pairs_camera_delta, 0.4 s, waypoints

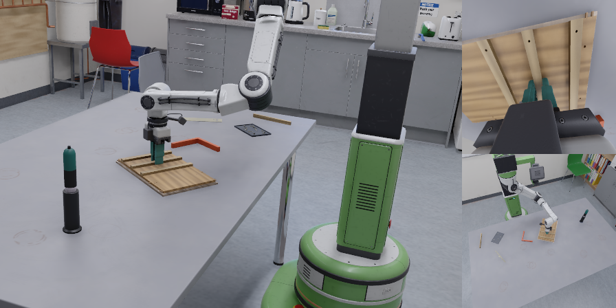R -251 19 1827, -6 94 33, -60 -30 74, 15. Base. Camera 682, 7 -94 -34

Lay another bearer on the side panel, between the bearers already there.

position x=+0 y=+0 z=+0 rotation rx=+0.2 ry=-0.4 rz=+0.2 grip=+15 | base forward=+0 left=-1 turn_left=+0.0
